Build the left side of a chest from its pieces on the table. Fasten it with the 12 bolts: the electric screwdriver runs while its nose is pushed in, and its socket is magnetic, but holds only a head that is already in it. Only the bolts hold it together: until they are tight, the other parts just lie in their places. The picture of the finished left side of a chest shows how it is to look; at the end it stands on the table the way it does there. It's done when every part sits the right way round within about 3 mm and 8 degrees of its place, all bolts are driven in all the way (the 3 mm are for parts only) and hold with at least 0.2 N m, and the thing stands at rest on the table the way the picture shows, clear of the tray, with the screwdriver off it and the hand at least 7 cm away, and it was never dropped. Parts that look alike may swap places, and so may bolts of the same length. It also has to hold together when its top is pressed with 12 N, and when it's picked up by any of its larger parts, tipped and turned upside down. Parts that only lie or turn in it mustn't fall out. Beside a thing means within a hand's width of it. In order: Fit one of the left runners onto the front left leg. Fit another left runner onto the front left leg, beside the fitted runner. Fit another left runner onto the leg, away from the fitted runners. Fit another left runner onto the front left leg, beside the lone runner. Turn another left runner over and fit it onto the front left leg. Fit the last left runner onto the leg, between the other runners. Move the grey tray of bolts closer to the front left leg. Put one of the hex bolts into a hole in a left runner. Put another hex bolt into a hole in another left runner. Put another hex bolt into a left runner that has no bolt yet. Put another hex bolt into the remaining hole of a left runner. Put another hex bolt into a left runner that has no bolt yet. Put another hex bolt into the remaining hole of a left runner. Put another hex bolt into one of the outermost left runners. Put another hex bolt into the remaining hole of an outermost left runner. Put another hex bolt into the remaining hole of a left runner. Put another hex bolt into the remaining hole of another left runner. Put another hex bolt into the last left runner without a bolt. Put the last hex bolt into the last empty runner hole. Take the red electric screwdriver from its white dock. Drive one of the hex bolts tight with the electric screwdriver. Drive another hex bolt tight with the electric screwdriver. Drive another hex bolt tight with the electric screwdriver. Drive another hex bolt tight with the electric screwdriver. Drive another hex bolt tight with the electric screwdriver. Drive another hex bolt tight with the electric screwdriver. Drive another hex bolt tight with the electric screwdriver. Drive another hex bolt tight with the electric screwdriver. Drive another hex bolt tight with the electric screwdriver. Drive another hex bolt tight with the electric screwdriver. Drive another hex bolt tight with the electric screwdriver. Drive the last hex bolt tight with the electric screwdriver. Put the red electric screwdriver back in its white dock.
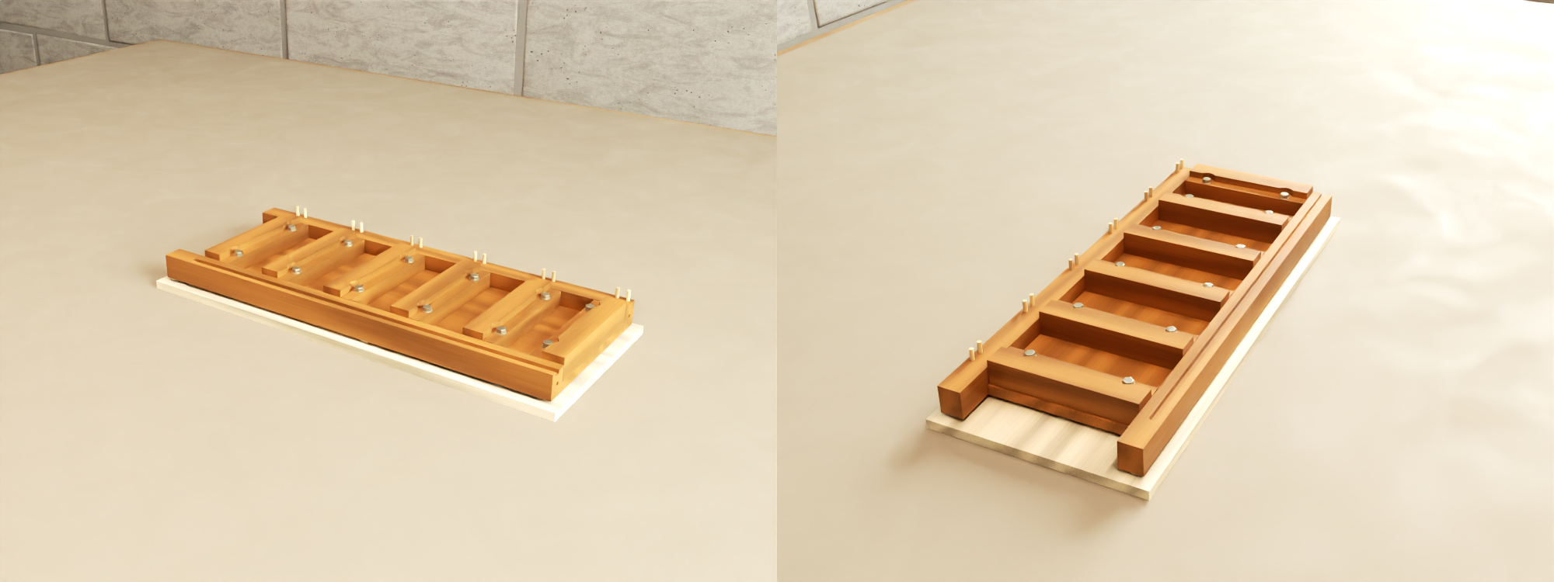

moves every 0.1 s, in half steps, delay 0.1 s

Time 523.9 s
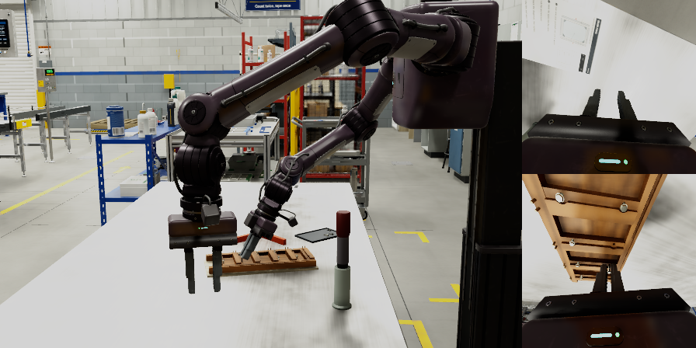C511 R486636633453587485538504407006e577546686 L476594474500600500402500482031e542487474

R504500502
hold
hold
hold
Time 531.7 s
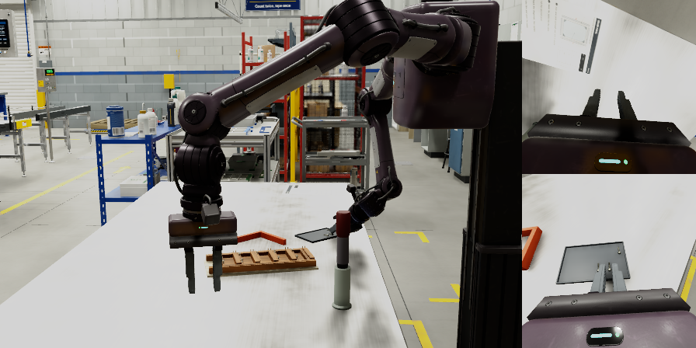C511 R560640715454559567582500557011e593529705 L476594474500600500402500482031e541487475

R497510505
R499506502
hold
hold
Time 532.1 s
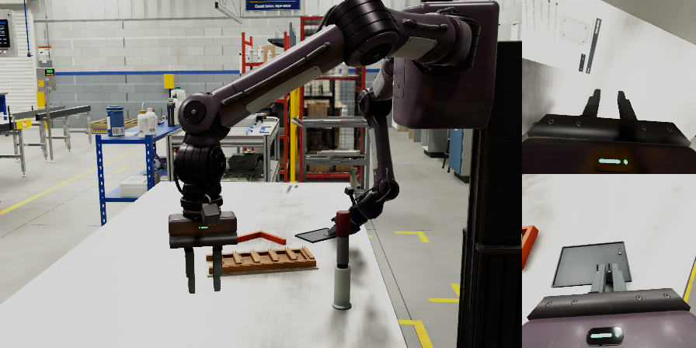C511 R559643716454559566582500557011e593530705 L476594474500600500402500482031e541487475

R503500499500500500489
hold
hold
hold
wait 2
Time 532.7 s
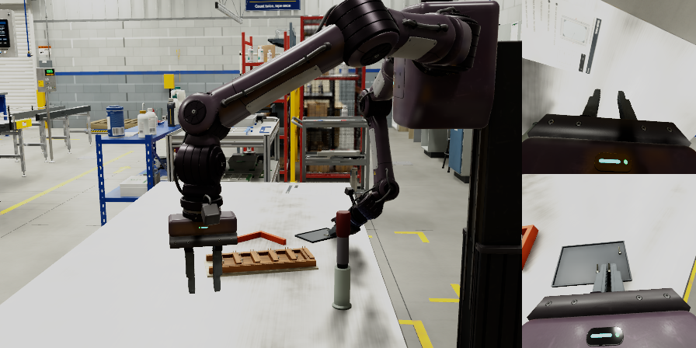C511 R559643716454559566582500557006e593530704 L476594474500600500402500482031e541487475

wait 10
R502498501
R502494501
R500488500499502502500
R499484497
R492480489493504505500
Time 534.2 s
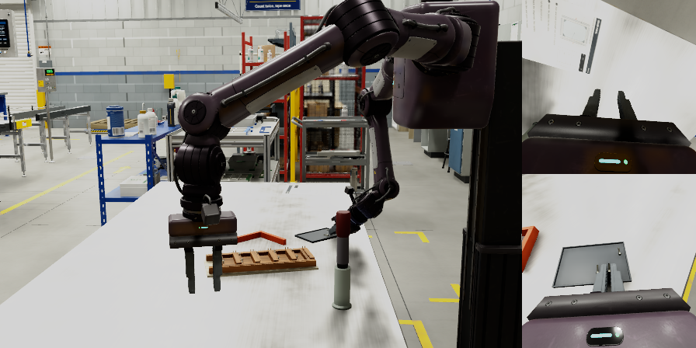C511 R559642716454559566582500557006e593529705 L476594474500600500402500482031e541487475

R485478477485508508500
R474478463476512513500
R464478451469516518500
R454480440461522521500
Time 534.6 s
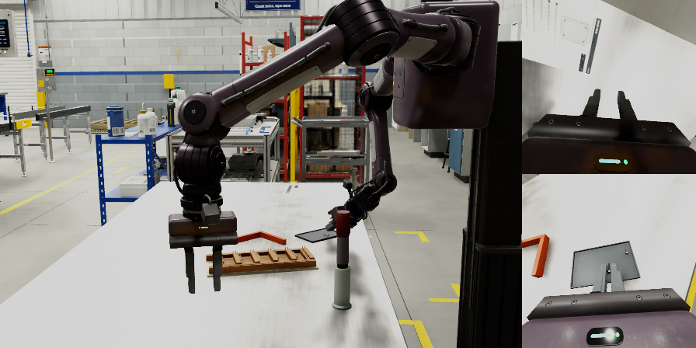C511 R555637711454563562585512551007e594525708 L476594474500600500402500482031e541487475

R447482430454526522500
R446486423452528521500
R447488421453530519500
R446490423451530518500
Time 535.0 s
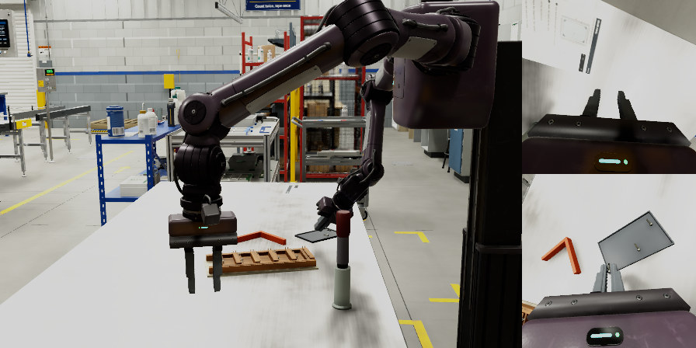C511 R544633696453574549589539525006e596520710 L476594474500600500402500482031e541487475

R447492425452532517500
R449492426451534514500
R446490425450534511500
R446492423451534509500e482518491
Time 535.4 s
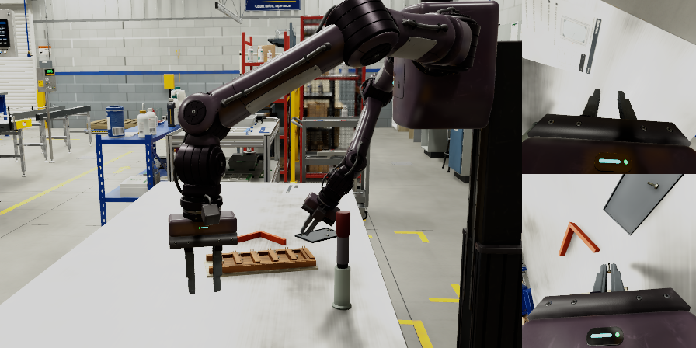C511 R531632679453582532584553486006e596521710 L476594474500600500402500482031e541487475

R446494423452536508500
R446494423451536505500
R448496424450536502500
R446496423451538500500
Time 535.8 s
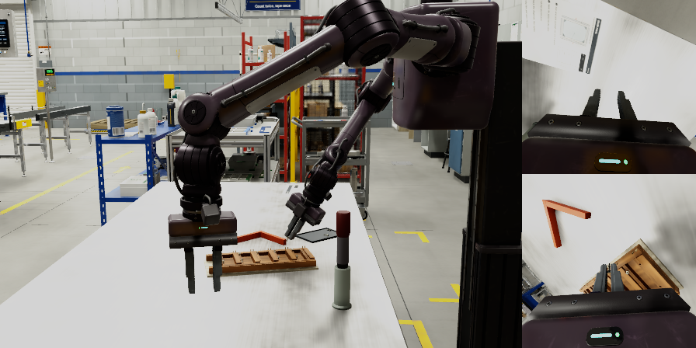C511 R518630661454588512571545446006e592526707 L476594474500600500402500482031e541487474

R446498423452538499500
R450500429456534499500
R456502439462530497500
R466504452469524496500
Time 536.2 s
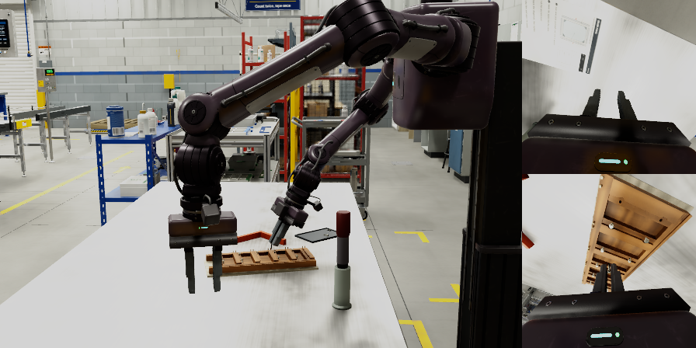C511 R506630644454589493551519416006e588535700 L476594474500600500402500482031e542487474

R475506465477518498500e483520476
R485506480487510500500
R493506492493504501500
R501504498
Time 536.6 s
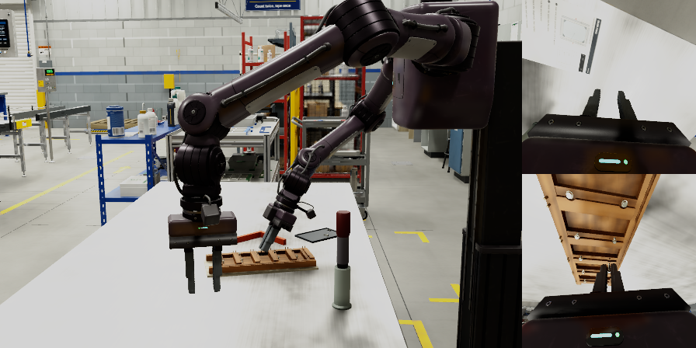C511 R500631636454588484539503408006e585540695 L476594474500600500402500482031e542487474

hold
hold
hold
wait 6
R502502501
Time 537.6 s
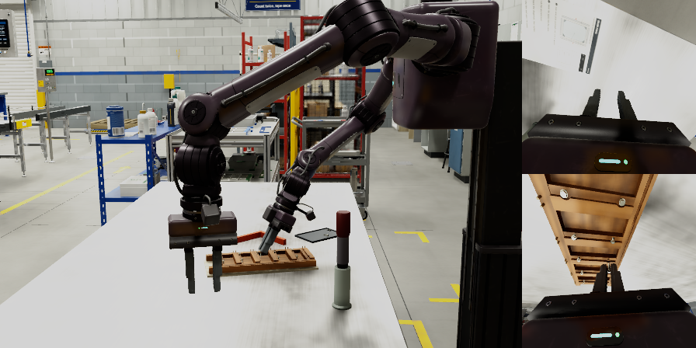C511 R499632636454587482538501408006e585540695 L476594474500600500402500482031e542487474

R502504501
R502506501
R502508501
R502510501
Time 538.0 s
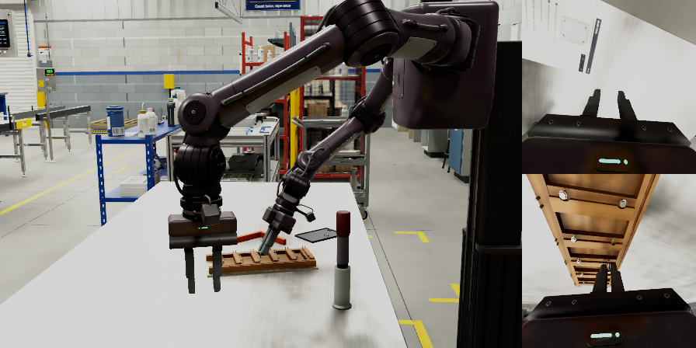C511 R499633636454587482538501408006e585541695 L476594474500600500402500482031e542487474

R502508501
R502506501
R501504503
R499500502
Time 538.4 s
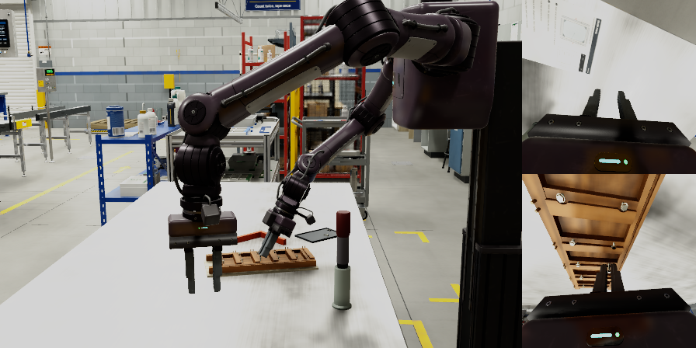C511 R499635636454587482538501408006e585541694 L476594474500600500402500482031e542487474

R500498500
hold
hold
R503500499
